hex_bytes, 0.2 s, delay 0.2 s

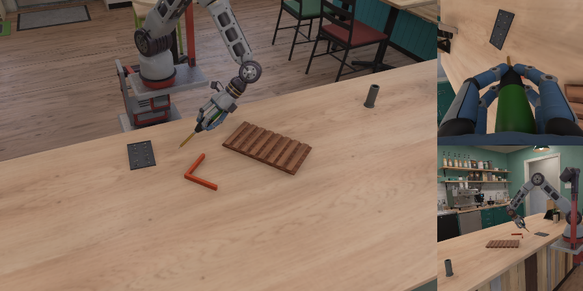R -56 782 1017, -65 73 -21, 50 62 60, 6, tips 20 -9 145, 18 13 146, -18 13 145, -18 -11 145. Base. Camera 928, 0 66 75, 100 0 0

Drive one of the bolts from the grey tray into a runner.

70F8866D86BD76791DFFF800800800800800800800800800800800800800800800
